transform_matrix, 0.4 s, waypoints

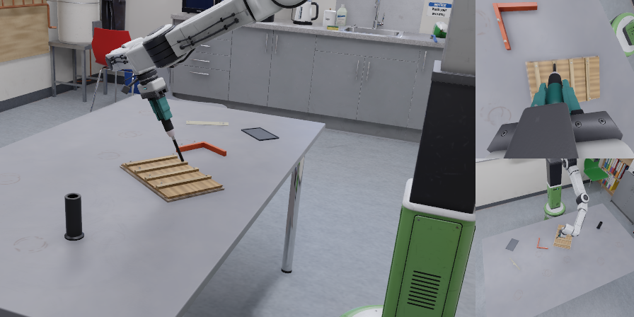R 785 -257 180, -39 -12 -91, -83 47 30, 31. Base. Camera -11 1332 682, 30 -89 -34, -94 -34 7
matrix: -0.391 -0.833 -0.391 0.785 -0.876 0.467 -0.118 -0.257 0.281 0.297 -0.913 0.180; gripper: 0.031
base: 0.000 0.000 0.000

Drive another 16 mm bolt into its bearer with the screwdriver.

matrix: -0.402 -0.842 -0.360 0.786 -0.879 0.465 -0.104 -0.262 0.255 0.275 -0.927 0.200; gripper: 0.000
